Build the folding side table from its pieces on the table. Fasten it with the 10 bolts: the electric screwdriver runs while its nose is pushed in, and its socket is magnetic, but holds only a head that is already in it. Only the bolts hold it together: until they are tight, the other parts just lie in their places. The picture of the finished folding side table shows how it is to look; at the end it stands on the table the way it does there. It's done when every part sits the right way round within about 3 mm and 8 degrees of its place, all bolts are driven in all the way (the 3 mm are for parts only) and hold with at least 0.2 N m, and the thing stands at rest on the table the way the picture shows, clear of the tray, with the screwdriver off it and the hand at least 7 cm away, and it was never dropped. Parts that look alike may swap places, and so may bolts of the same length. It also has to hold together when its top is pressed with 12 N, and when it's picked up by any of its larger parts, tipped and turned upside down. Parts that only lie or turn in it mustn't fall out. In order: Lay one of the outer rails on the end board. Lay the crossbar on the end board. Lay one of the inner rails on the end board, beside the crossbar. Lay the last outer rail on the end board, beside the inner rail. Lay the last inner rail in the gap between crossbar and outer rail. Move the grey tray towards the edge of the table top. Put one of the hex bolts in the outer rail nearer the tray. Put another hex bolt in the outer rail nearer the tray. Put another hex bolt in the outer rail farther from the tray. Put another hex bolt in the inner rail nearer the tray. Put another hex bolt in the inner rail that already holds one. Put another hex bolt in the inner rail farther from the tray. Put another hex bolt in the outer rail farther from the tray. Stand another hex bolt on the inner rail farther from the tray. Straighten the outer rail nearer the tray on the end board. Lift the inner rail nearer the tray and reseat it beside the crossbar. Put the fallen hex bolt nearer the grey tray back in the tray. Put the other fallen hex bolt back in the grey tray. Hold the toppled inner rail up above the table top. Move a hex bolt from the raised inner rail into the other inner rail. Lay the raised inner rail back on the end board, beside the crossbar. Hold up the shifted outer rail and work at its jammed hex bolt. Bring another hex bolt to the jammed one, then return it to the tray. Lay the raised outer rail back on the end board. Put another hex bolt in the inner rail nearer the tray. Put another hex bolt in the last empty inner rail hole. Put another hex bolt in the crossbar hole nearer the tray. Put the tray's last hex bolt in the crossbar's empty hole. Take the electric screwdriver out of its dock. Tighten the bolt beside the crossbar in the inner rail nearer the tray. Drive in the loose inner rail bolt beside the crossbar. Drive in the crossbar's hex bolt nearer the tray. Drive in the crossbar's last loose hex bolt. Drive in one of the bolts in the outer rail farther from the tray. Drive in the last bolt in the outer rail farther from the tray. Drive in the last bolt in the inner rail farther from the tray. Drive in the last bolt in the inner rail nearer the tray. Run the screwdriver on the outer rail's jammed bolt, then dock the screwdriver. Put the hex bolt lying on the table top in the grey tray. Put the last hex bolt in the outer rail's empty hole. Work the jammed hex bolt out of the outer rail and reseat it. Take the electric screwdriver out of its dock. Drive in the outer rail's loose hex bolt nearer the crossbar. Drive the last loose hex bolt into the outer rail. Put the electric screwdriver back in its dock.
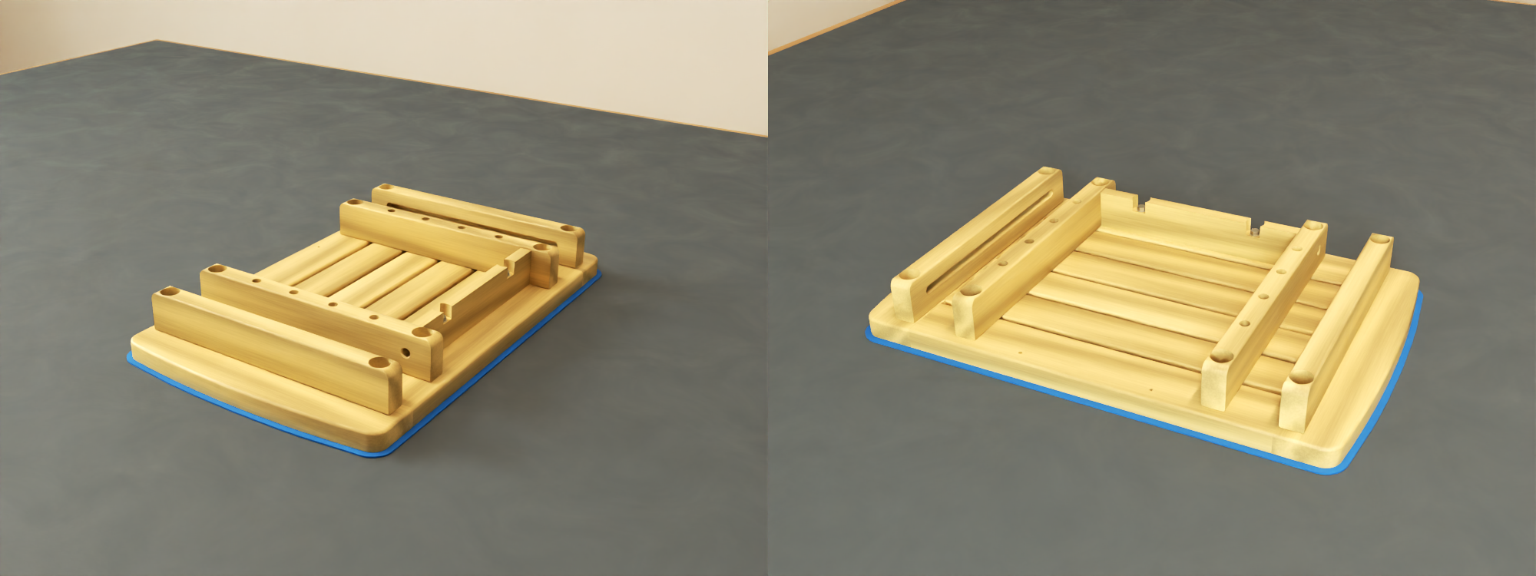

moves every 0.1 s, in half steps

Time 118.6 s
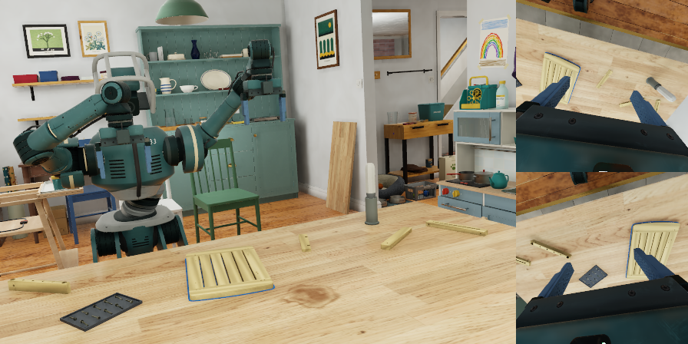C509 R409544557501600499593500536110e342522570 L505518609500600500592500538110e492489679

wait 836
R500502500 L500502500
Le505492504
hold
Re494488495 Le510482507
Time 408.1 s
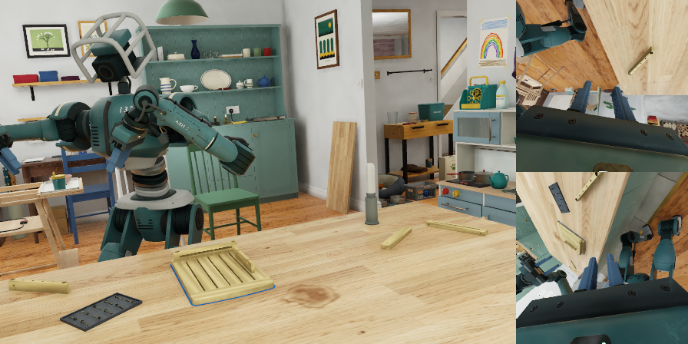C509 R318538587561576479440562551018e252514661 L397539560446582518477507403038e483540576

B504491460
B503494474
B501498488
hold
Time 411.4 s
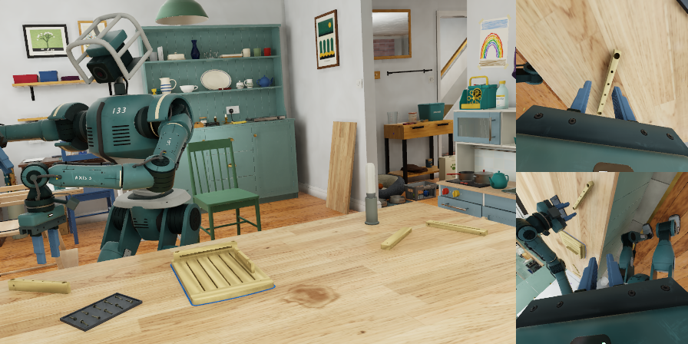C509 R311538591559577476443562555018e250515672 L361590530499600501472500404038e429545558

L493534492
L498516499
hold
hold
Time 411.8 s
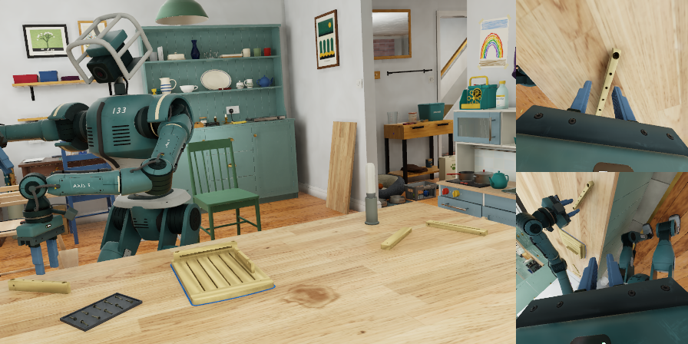C509 R311538591559577476443562555018e250515672 L360596529500600500472500404038e428547559

hold
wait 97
L498516493
L496538485e489502504
L496552485
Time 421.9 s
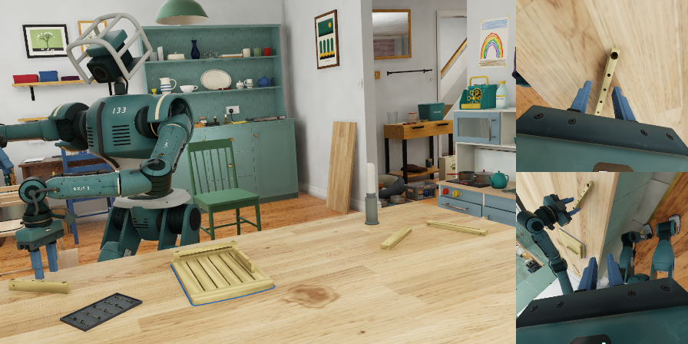C509 R311538591559577476443562555018e250514672 L359600527500600500472500404038e427547560

L497550490
L500536497
hold
hold
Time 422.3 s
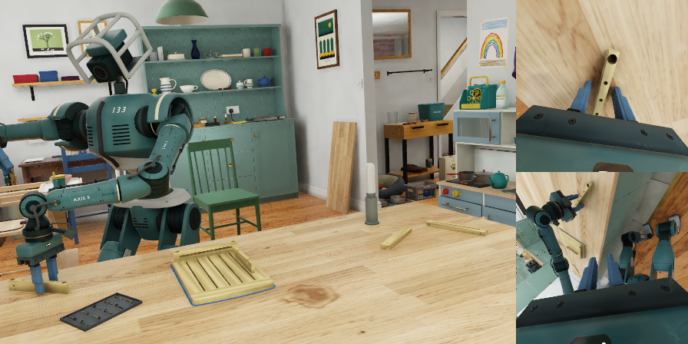C509 R311538591559577476443562555018e250514672 L359607526500600501472500404038e425549561

L500500500500500500462
hold
hold
hold
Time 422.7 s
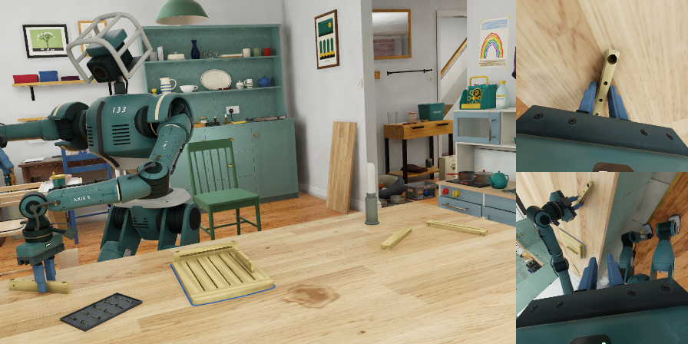C509 R311538591559577476443562555018e250514672 L359608526500600501472500404018e425549561

hold
hold
hold
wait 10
L500494500
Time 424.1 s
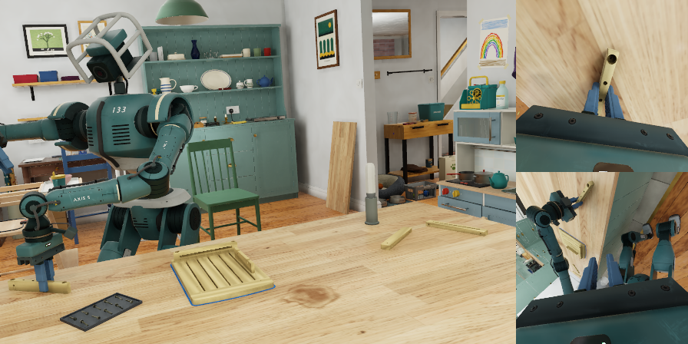C509 R311538591559577476443562555018e250514672 L359607526500600501472500404012e425549561

L500486500
L500472500500496500500
L503458500500488500500
L514452498500474500500
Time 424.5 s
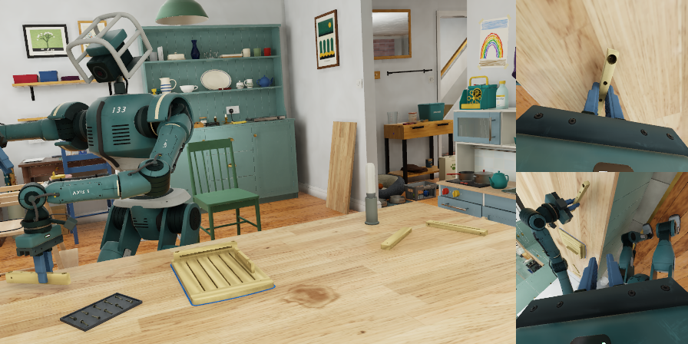C509 R311538591560577476443562555018e250514672 L360601526500600500478500402012e426547560

L530454497500460500500
L542462494500450500500
L549470492500446500500
L552476492500444500500
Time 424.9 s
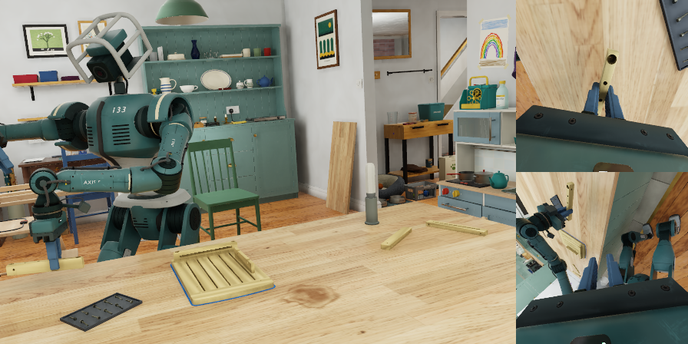C509 R311538591560577476443562555018e250514672 L367593525499600499510500401012e434547559

L554480496500442500500
L556484495501442498500
L555484494501442498500e546498505
L556486495502442501500
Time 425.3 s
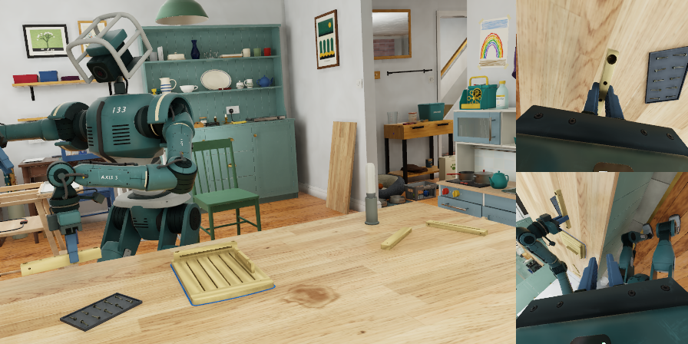C509 R311538591560577476443562555018e250514672 L379589524500600499551500414012e444547560

L558488494500442500500
L559492492500442500500
L556492490500444500500
L556490490500442500500
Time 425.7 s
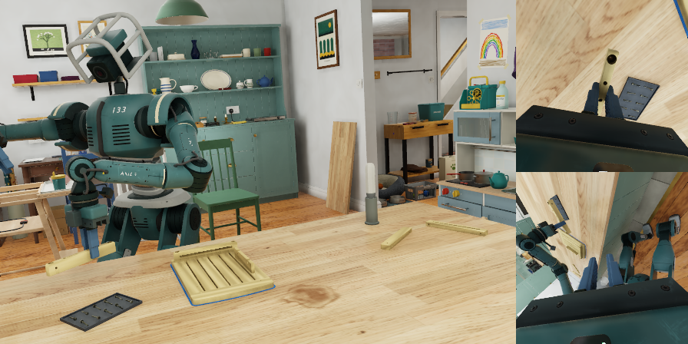C509 R311538591560577476443562555018e250514672 L393587522499600499585500448012e454548563

L556492492501442498500
L560494493501442498500
L560496493500444500500
L559496492500444500500
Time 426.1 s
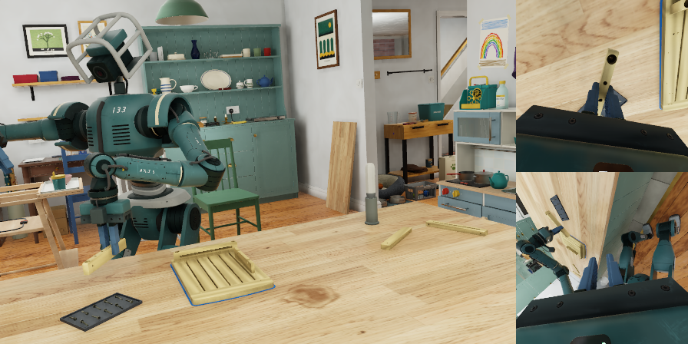C509 R311538591560577476443562555018e250514672 L406586520500600499599500489012e462548566

L556494492500442500500
L554494491500442500500
L557498491500444500500
L559500492500444500500e537490518
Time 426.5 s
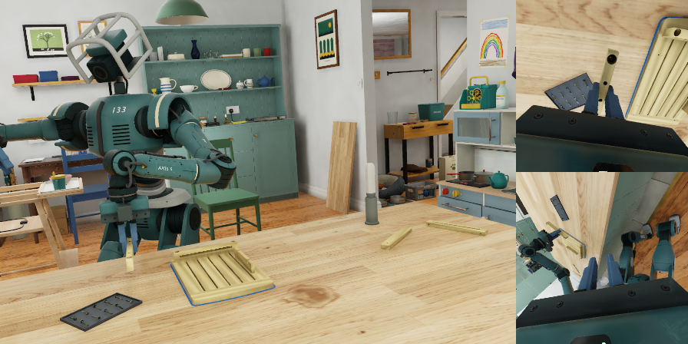C509 R311538591560577476443562555018e250514672 L417585519500600499596500526012e469548570

L559500492500442500500
L556498492498442499500
L556500495500442500500
L558500494500444500500
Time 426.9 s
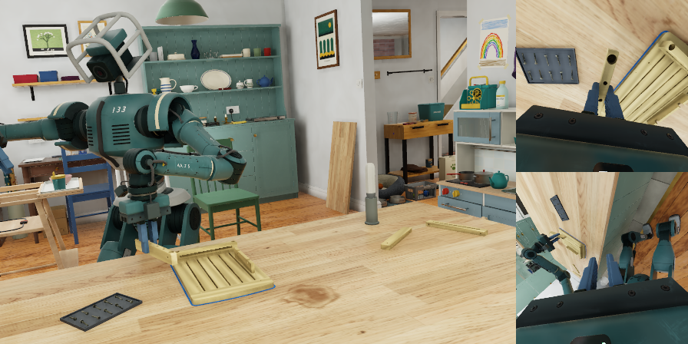C509 R311538591560577476443562555018e250514672 L431585517500600499573500569012e477546574

L560502490500444500500
L558504489501442498500
L560506490500442500500
L559506492498442499500
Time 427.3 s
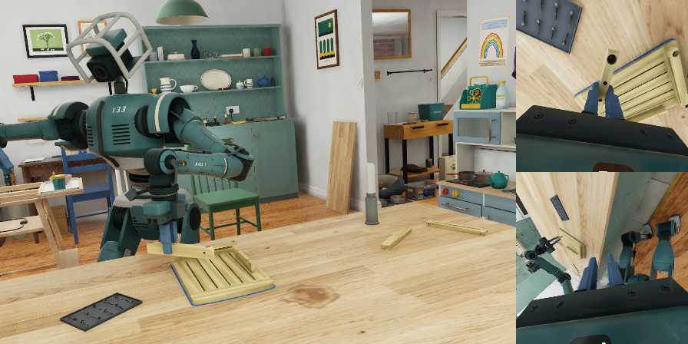C509 R311538591560577476443562555018e250514672 L444586516500600500537500593012e482545578

L559508492498442499500
L557508491500442500500
L554510491500444500500
L552512494500446500500
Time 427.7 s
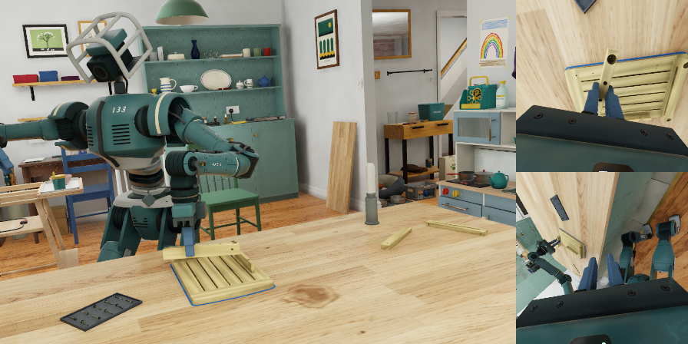C509 R311538591560577476443562555018e250514672 L456588514501600500495500600012e486544582

L554516496500448500500e519492515
L551522496500456500500
L545528497501470498500
L532530497501482498500
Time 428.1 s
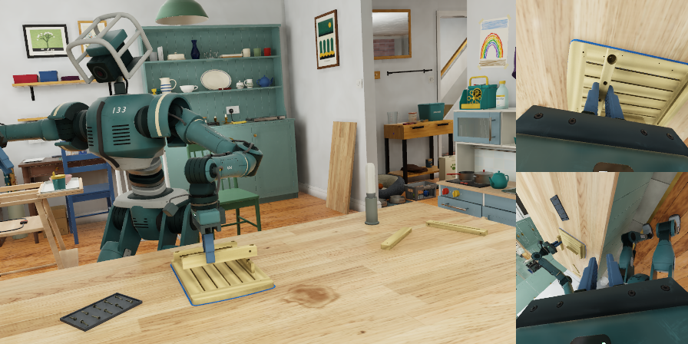C509 R311538591559577476443562555018e250514672 L466593513501600501467500594012e489543584

L517524498
L506516499
hold
hold
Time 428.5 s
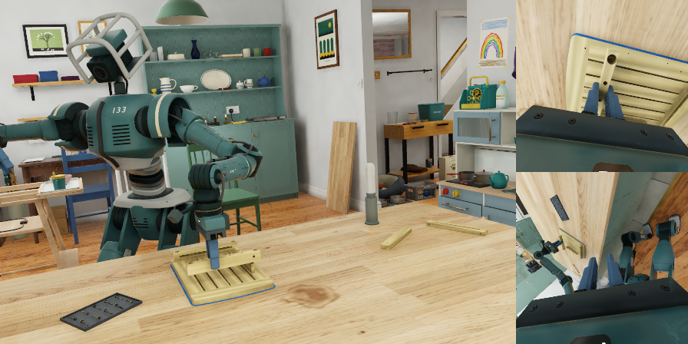C509 R311538591559577476443562555018e250514672 L467596513501600501465500594012e489544585

hold
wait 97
L501502498
L502504497500498500500
L501506498
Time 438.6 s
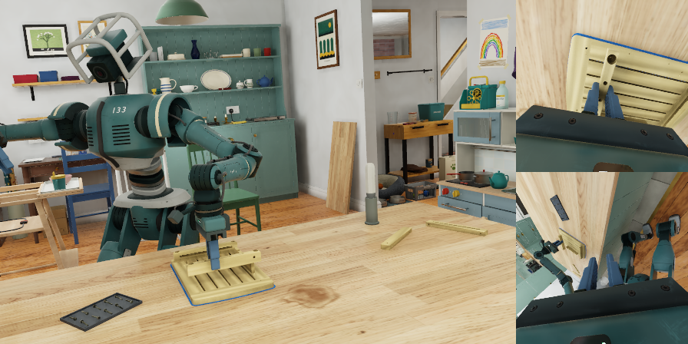C509 R311538591559577476443562555018e250514672 L468596513501600501465500594012e488544585

L502510501
L502512501
L500510500
L500510500
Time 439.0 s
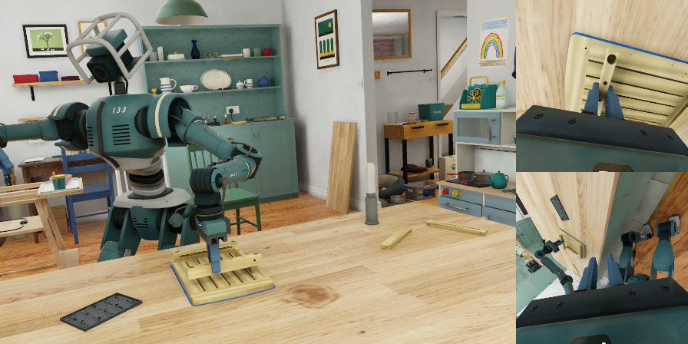C509 R311538591559577476443562555018e250514672 L468599513501600501465500594012e488545585

L500512500
L502512501
L500512503
L499510502
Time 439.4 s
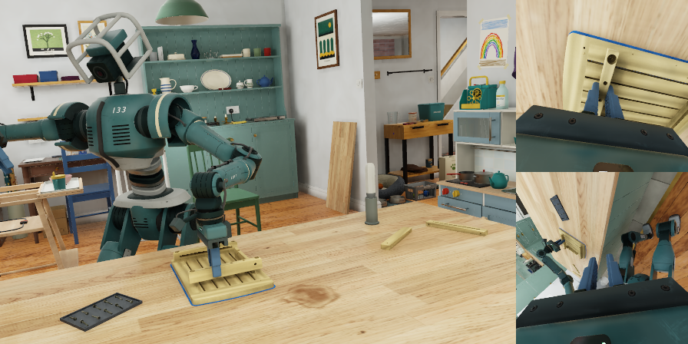C509 R311538591559577476443562555018e250514672 L468601513501600501465500594012e488546585

L500510500
L500508500
L499508502
L499506502
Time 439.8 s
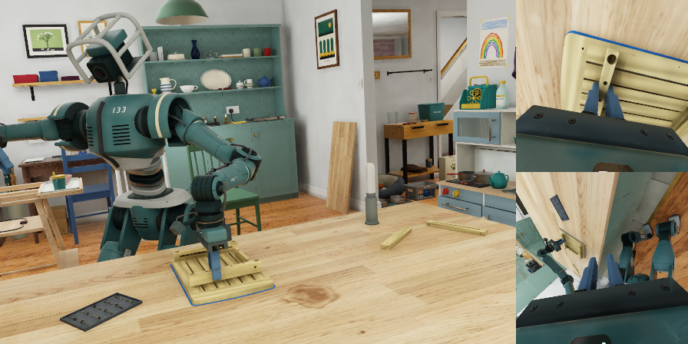C509 R311538591559577476443562555018e250514672 L468603513501600501465500594012e487547585

L499504502
L500504500
L500504500
L500504500
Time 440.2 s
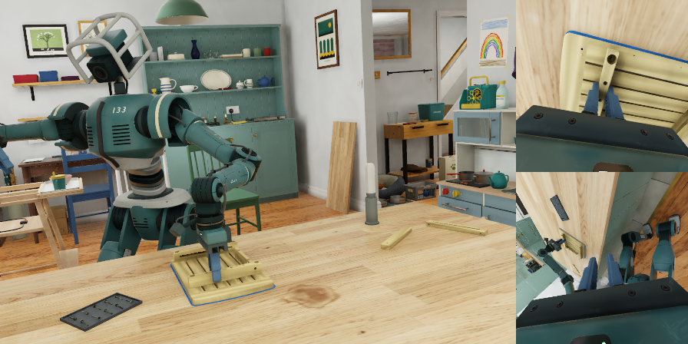C509 R311538591559577476443562555018e250514672 L468604513501600501465500594012e487547585

L500504500
L500506500
L500508500
L500508500500500500500
hold
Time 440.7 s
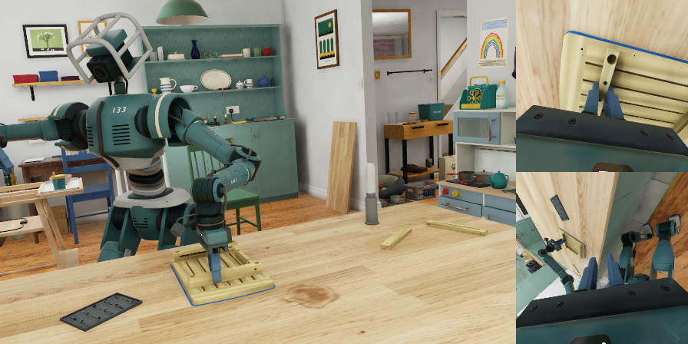C509 R311538592560577475443562554018e250514672 L468604513501600500465500594012e487547585

L500502500
hold
hold
hold
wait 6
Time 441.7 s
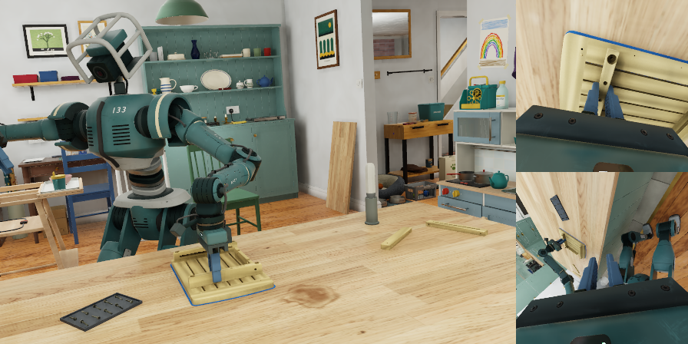C509 R311538591559577476443562555018e250514672 L468604513500600500465500594012e487547586

L500502500500500500515
L500502500500500500511
L500500500
hold
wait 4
